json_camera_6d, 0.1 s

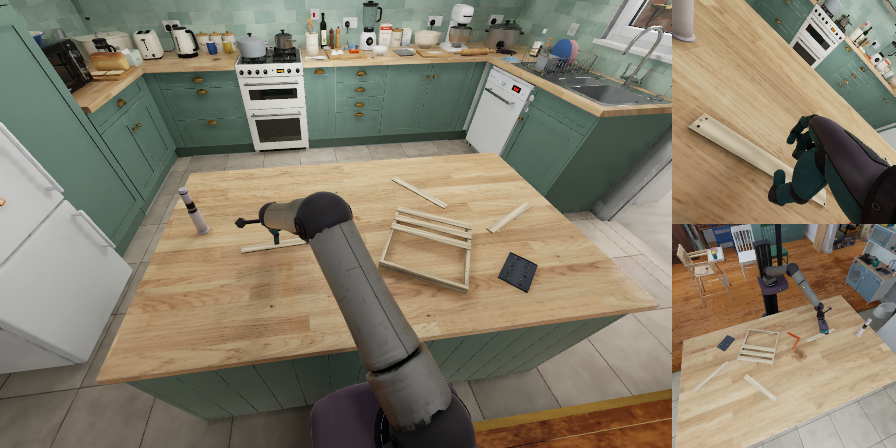R -224 44 990, 0 70 71, -20 -70 69, 26, tips 16 18 107, 16 75 107, 7 43 74, -10 40 66, -21 39 59. Base. Camera 790, 0 -70 -71
{"arm": {"position": [-0.224, 0.044, 0.990], "rotation": [-0.980, 0.142, -0.138, -0.199, -0.696, 0.690], "gripper": 0.026, "thumb": [0.016, 0.018, 0.107], "index": [0.016, 0.075, 0.107], "middle": [0.007, 0.043, 0.074], "ring": [-0.010, 0.040, 0.066], "little": [-0.021, 0.039, 0.059]}, "base": [0.000, 0.000, 0.000]}

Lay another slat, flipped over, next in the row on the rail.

{"arm": {"position": [-0.225, 0.047, 0.993], "rotation": [-0.980, 0.142, -0.141, -0.200, -0.695, 0.690], "gripper": 0.026, "thumb": [0.016, 0.018, 0.106], "index": [0.016, 0.076, 0.107], "middle": [0.006, 0.043, 0.074], "ring": [-0.010, 0.040, 0.066], "little": [-0.021, 0.039, 0.060]}, "base": [0.000, 0.000, 0.000]}
